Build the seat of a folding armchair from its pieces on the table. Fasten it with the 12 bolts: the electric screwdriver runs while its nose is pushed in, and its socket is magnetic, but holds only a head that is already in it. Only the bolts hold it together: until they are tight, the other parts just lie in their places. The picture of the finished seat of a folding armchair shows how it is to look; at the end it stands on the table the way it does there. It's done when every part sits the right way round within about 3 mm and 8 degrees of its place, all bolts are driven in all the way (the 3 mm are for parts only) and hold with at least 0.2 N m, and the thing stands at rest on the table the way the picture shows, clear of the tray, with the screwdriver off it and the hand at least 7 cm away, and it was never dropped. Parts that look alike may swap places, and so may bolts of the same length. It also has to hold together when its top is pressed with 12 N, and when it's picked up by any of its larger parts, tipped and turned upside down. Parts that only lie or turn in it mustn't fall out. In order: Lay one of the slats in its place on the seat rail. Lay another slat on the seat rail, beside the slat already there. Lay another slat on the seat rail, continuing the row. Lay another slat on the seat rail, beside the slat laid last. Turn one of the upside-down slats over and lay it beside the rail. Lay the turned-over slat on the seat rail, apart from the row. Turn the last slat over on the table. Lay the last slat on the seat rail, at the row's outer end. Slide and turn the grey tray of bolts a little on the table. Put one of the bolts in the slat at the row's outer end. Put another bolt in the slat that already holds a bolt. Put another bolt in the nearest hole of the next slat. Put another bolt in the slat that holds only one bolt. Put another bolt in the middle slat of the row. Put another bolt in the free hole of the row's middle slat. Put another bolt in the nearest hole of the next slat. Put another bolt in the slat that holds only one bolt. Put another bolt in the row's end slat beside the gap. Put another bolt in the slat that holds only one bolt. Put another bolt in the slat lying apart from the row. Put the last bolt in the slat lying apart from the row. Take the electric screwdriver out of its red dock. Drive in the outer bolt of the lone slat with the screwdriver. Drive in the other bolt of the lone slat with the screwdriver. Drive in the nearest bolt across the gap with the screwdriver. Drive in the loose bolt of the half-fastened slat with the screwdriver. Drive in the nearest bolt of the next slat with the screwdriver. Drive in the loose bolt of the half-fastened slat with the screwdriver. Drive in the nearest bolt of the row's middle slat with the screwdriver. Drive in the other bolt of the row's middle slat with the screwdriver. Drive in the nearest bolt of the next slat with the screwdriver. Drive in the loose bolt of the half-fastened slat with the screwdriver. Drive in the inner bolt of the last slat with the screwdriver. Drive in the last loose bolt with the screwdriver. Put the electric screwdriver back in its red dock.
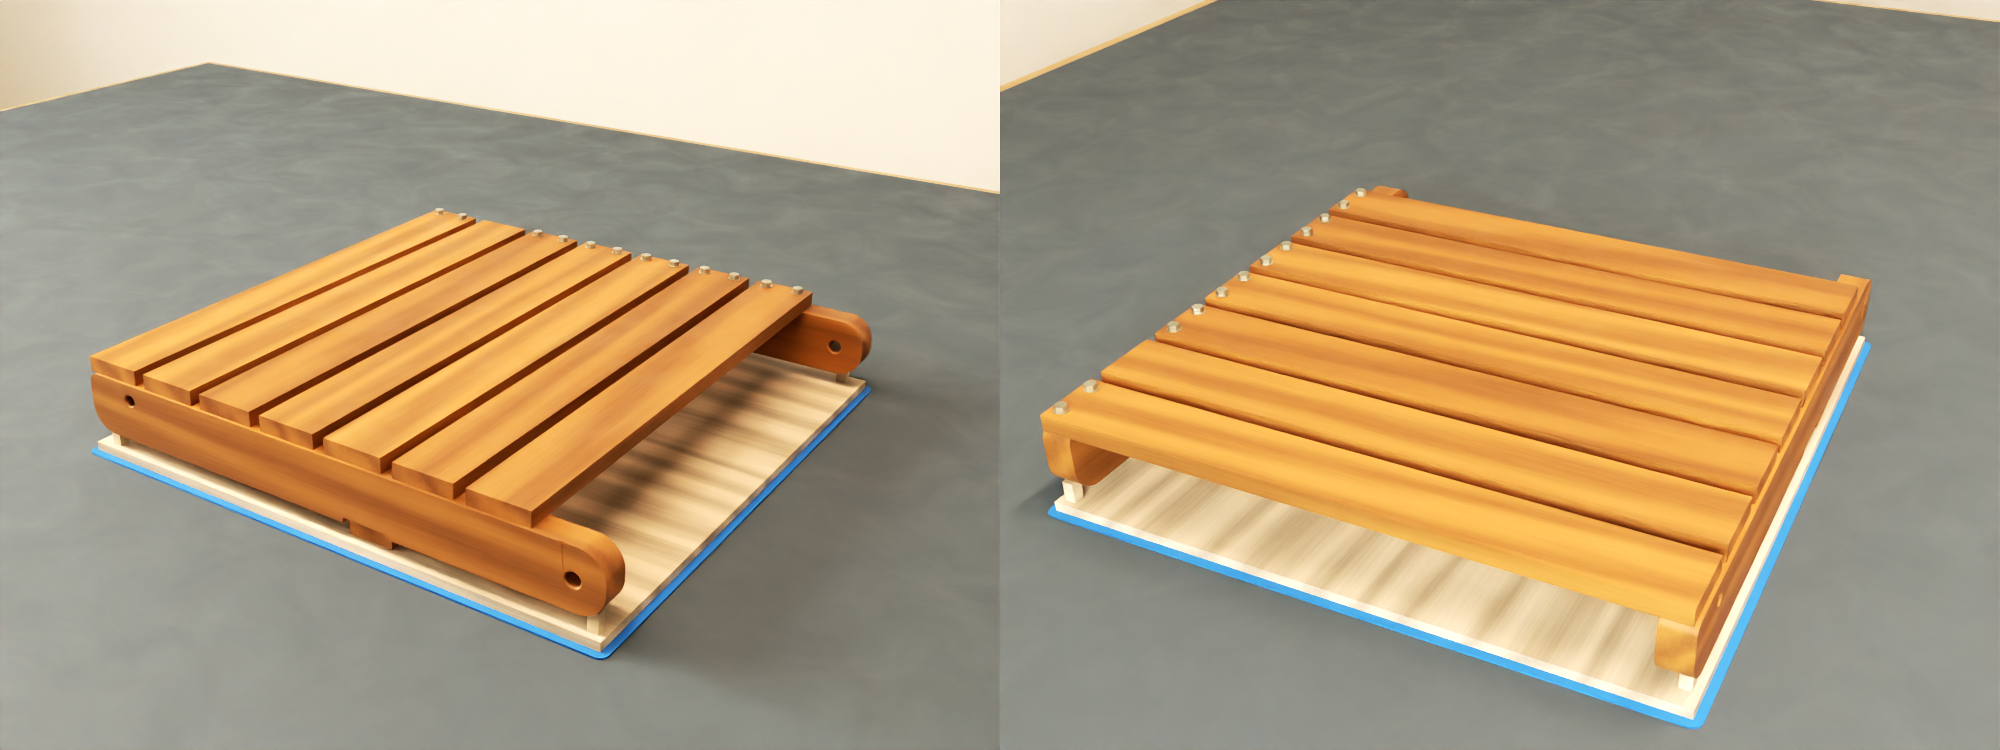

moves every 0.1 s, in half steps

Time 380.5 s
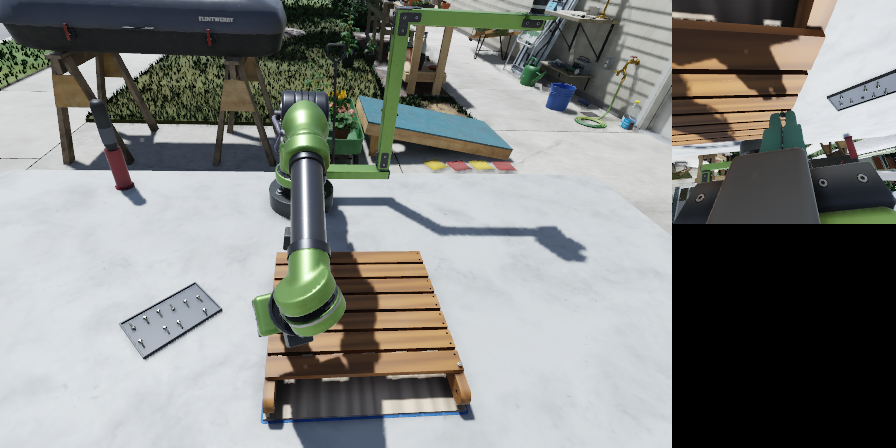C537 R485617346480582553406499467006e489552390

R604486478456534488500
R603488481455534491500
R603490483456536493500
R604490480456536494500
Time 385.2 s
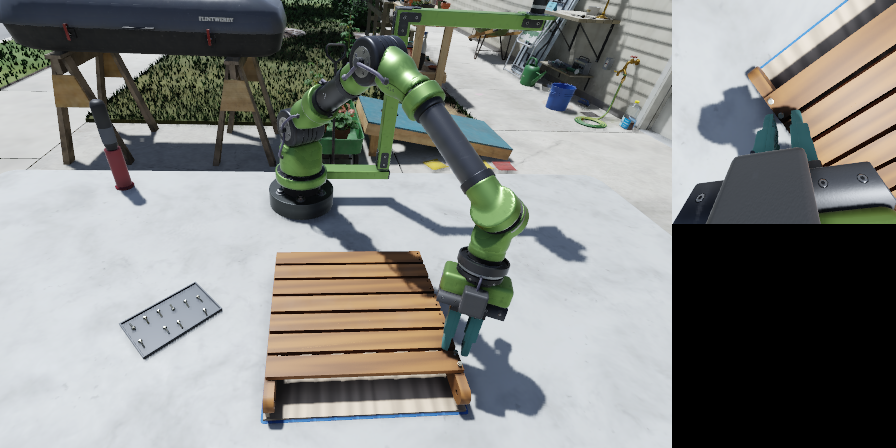C537 R551624338491597476407500536012e517536411

hold
hold
hold
hold
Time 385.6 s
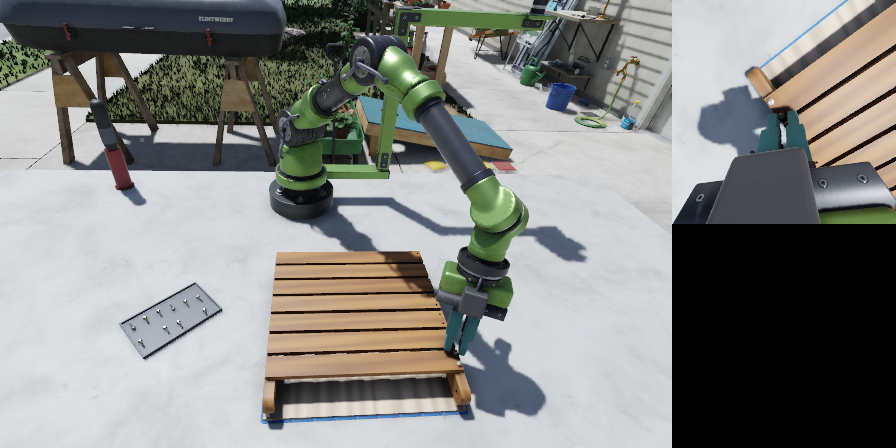C537 R551624338491597476407500536011e517536411

hold
hold
hold
hold
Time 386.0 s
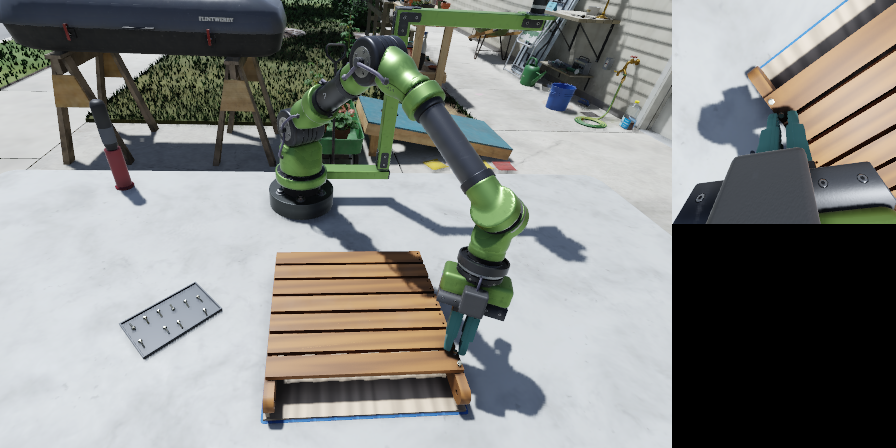C537 R551624338491597476407500536011e517536411

hold
hold
hold
hold
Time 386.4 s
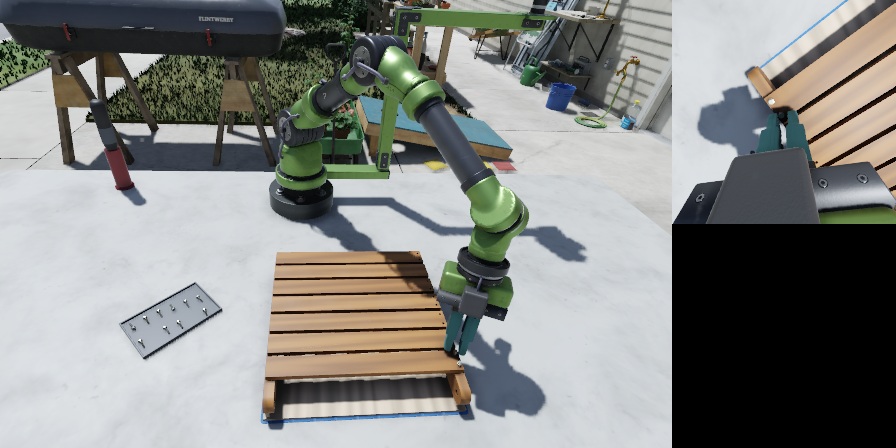C537 R551624338491597476407500536011e517536411

hold
hold
hold
hold
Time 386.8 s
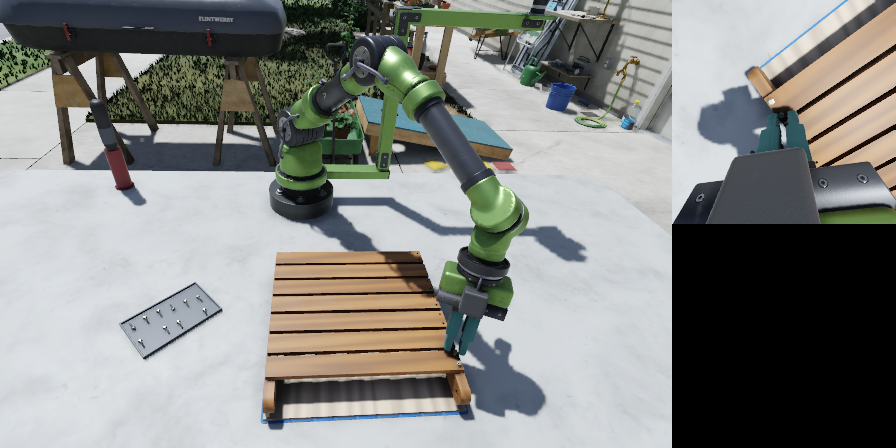C537 R551624338491597476407500536011e517536411

hold
hold
hold
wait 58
R501492502
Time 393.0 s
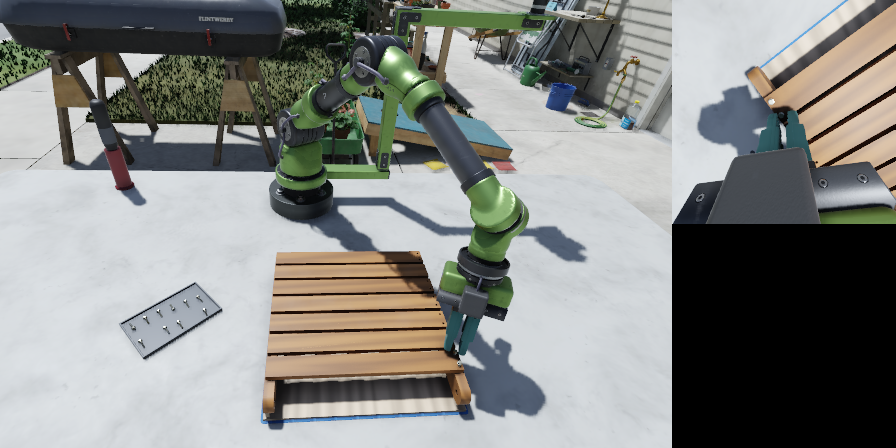C537 R551624338491597476407500536011e517536411

R501480502
R483472501504506498500
R460470497509514496500
R435476499516526491500
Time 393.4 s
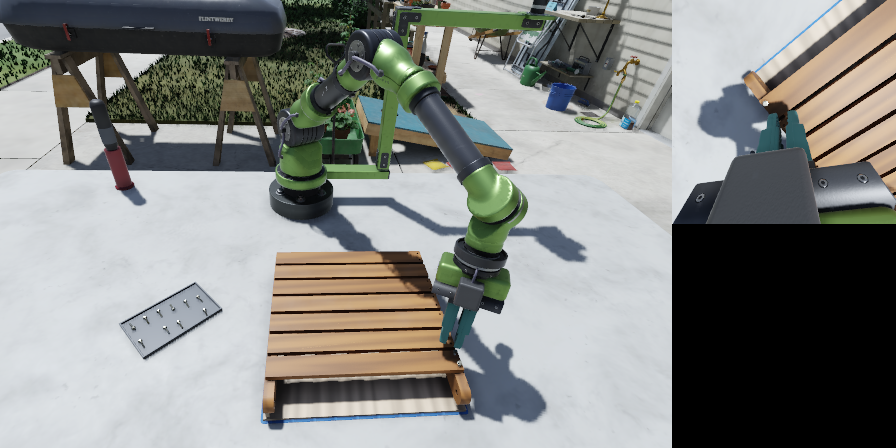C537 R547619338491597479409500541011e514533412

R418484502525538487500
R410492503528546484500
R413494504526548480500
R415496505523546477500
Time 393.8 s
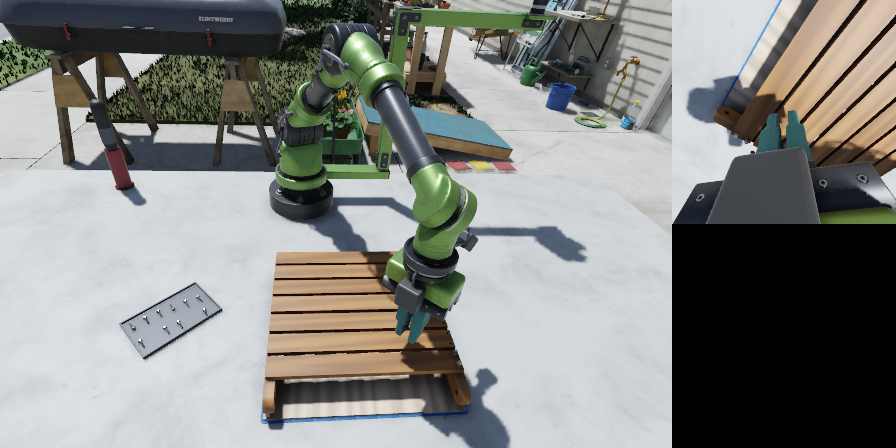C537 R529616339500600499426501567011e504531408

R415498505522546475500
R416500507520548474500
R421498507519548473500
R422500506516546472500
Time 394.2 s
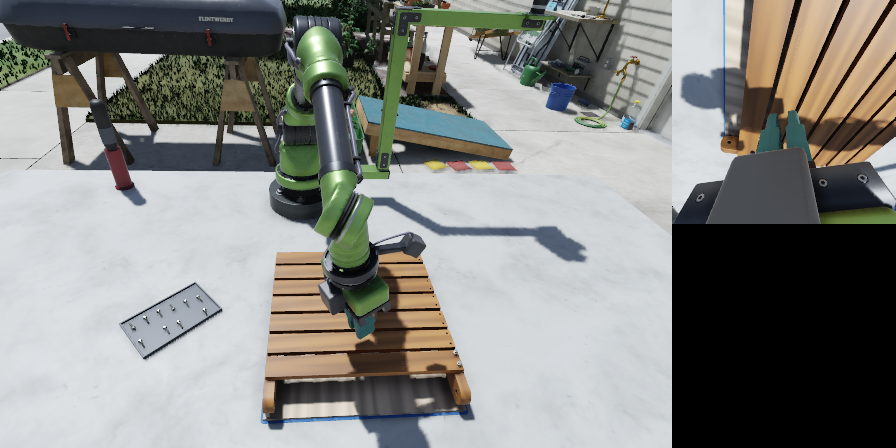C537 R512616340521597510454501589011e490529406

R421504507514546470500
R419504508509546470500e427492507
R419504508507546469500
R420504510504546468500
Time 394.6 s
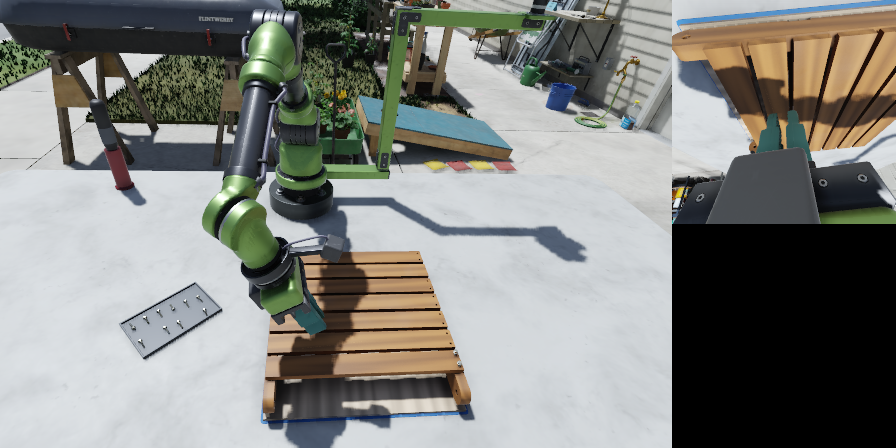C537 R494616342546589506487500599011e475528407

R418508512501548467500
R417508513499548466500
R416510511495546467500
R416510511491546469500
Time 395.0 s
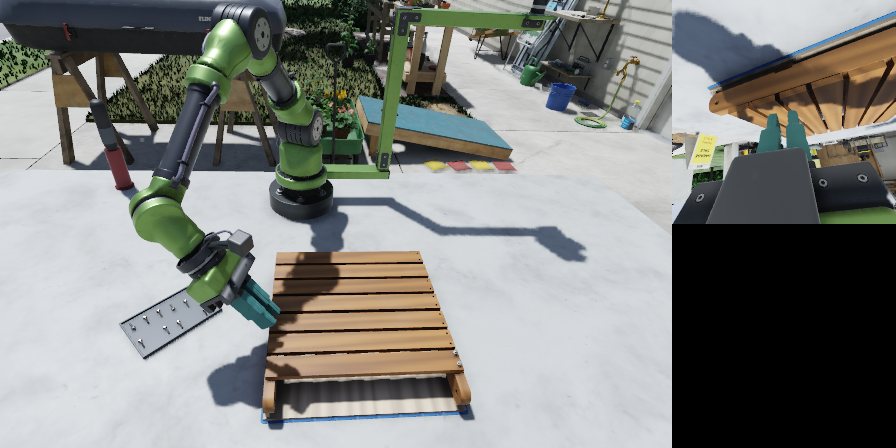C537 R476618344565575485522500598011e461528411

R417510515489546470500
R414510517488546470500
R410514518486546471500
R405518522485544474500
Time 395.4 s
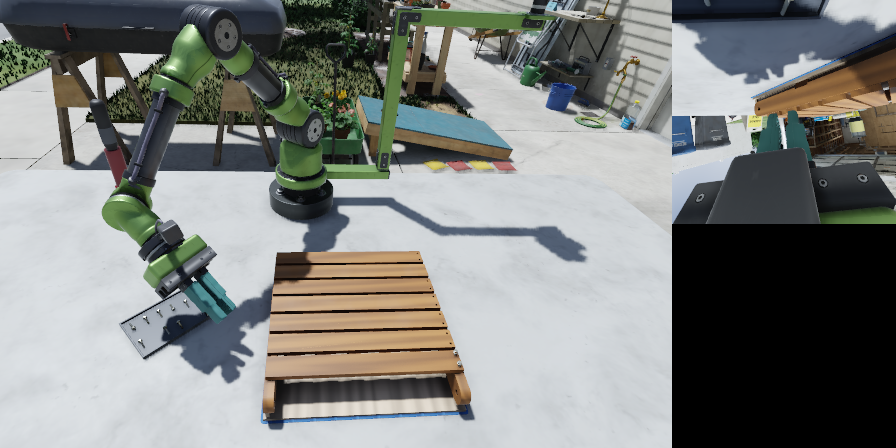C537 R458620348569557455554500584011e448530416

R404524525484542476500
R411530526487532484500
R425538527492518490500e455540501
R449538519496508495500
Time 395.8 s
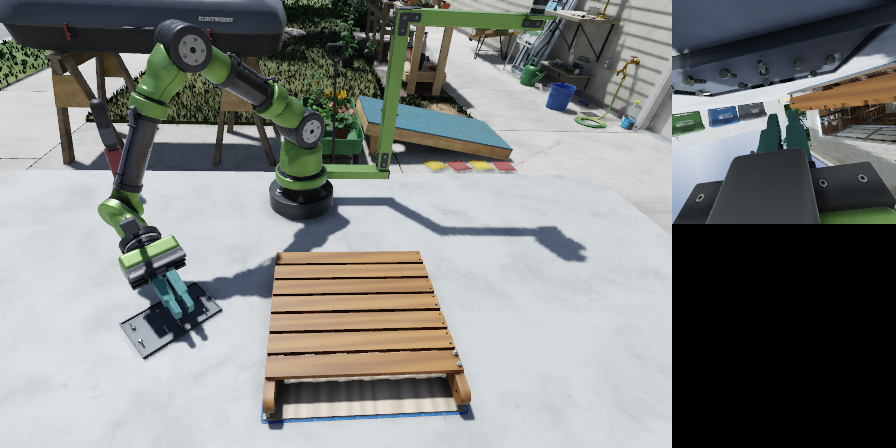C537 R439627354563543435572500569011e435537419

R476532510
R491520504
R496508502501500502500
hold
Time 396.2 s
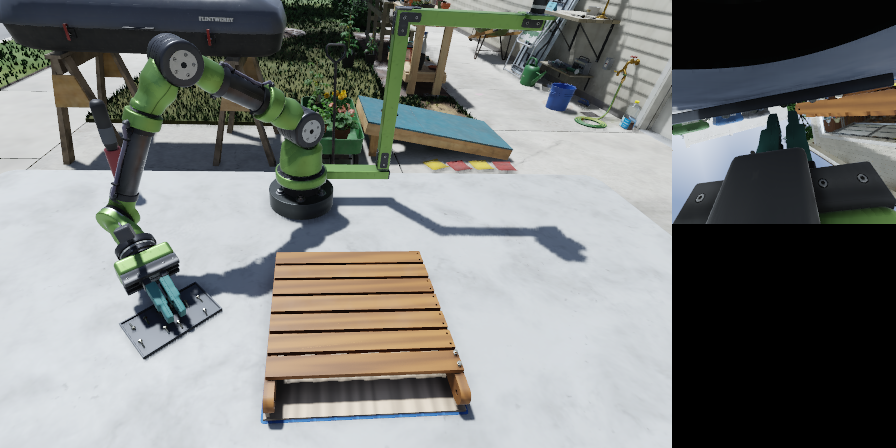C537 R435631355562542434573500568011e432541419

hold
hold
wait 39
R500502500
R502506499
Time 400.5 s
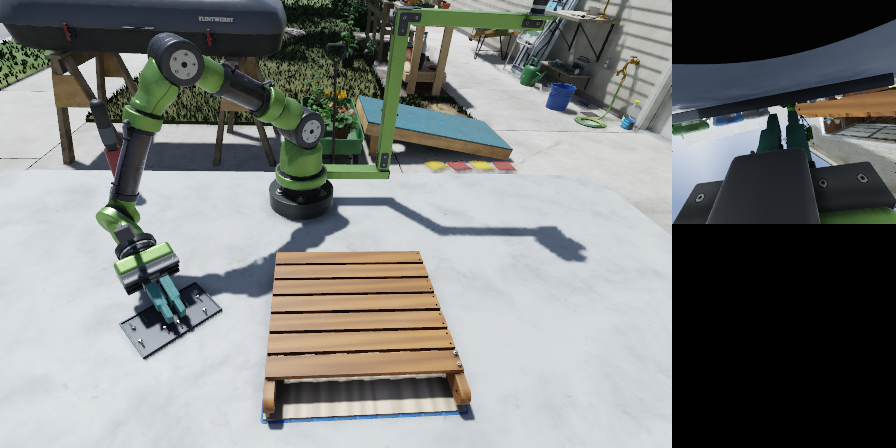C537 R435631355562542434573500568011e432541418

R502510499
R500514500
R498514501
R500508500
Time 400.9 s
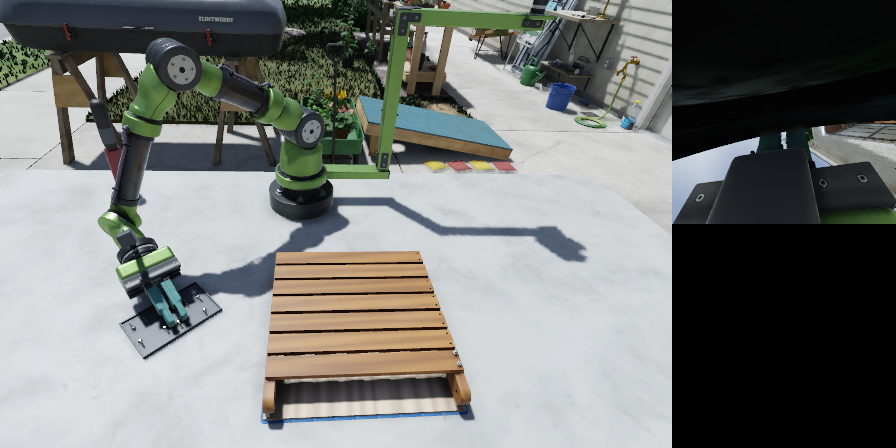C537 R435634355562542434573500568011e431543418

hold
hold
R500500500500500500489
hold
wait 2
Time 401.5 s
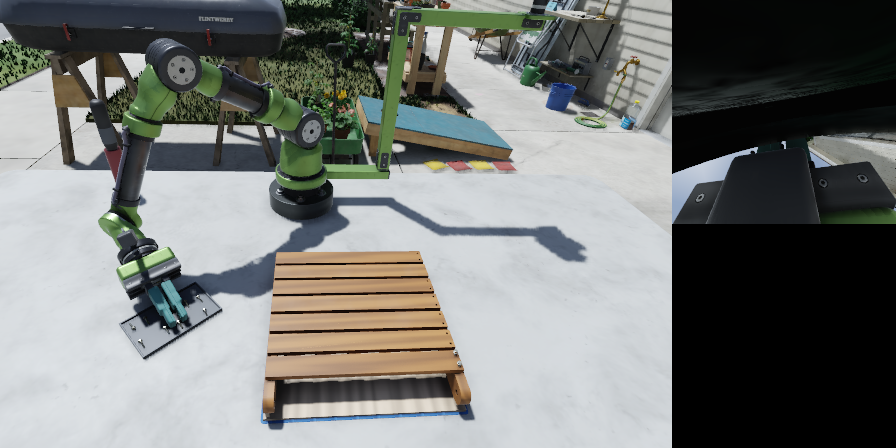C537 R436634355562542434573500568006e431543418

hold
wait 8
R502492499
R506482498
R522470491501498502500
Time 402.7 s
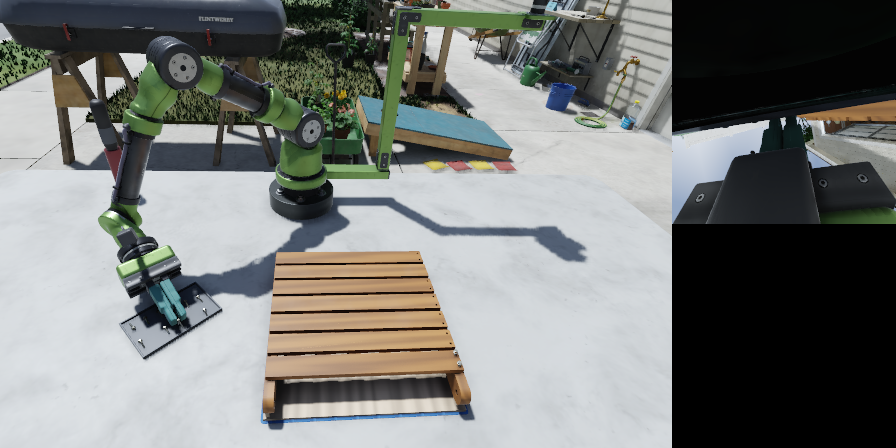C537 R436632355562542434573500568006e432542418

R543458484502496504500
R568456480508484508500
R581460481514472514500
R587468481517462519500
